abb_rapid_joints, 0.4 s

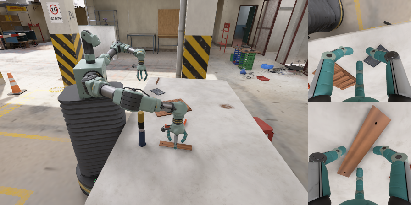R joints 100 58 -123 81 -103 78 112, 510 -453 28, 0 0 -100, 41 91 0, 71, tips 0 -44 146, 37 22 146, -37 22 146. L joints 126 62 -126 117 -106 95 110, 414 340 170, 0 0 -100, 0 100 0, 36, tips 0 26 147, 22 -13 146, -22 -13 147. Torso joints 287. Base. Camera 228 -1167 702, 18 87 -47, 98 -20 0
T_ROB_R: MoveAbsJ [99.8,57.8,-123.0,81.3,-102.9,78.3,111.7], vmax, fine, tool0;
T_ROB_R: g_MoveTo 70.8;
T_ROB_R: Set_thumb [0.0,-43.7,146.5];
T_ROB_R: Set_index [37.5,21.8,146.3];
T_ROB_R: Set_middle [-37.3,21.7,146.3];
T_ROB_L: MoveAbsJ [126.1,62.1,-126.1,117.2,-106.1,95.5,109.8], vmax, fine, tool0;
T_ROB_L: g_MoveTo 35.6;
T_ROB_L: Set_thumb [0.0,25.9,146.9];
T_ROB_L: Set_index [22.4,-12.9,146.4];
T_ROB_L: Set_middle [-22.2,-12.9,146.5];
Set_torso [287.1];
Set_base [0.0,0.0,0.0];

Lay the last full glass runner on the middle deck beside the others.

T_ROB_R: MoveAbsJ [97.8,57.5,-122.5,80.6,-102.7,76.4,112.3], vmax, fine, tool0;
T_ROB_R: g_MoveTo 71.4;
T_ROB_R: Set_thumb [0.0,-43.6,146.5];
T_ROB_R: Set_index [37.5,21.9,146.3];
T_ROB_R: Set_middle [-37.2,21.3,146.4];
T_ROB_L: g_MoveTo 35.7;
T_ROB_L: Set_thumb [0.0,25.4,146.9];
T_ROB_L: Set_index [21.8,-13.0,146.6];
T_ROB_L: Set_middle [-22.2,-12.9,146.4];
Set_base [0.0,0.2,0.0];
